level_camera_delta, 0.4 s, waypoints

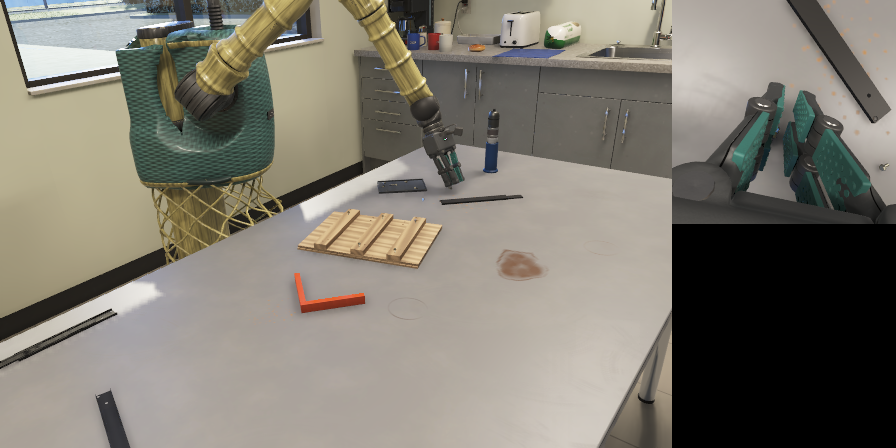R 319 577 1522, 32 87 -37, -74 -1 -68, 12. Base. Camera 1374, -3 42 91, 100 6 0

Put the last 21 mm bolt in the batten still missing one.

R458475514511483512500 B500500500
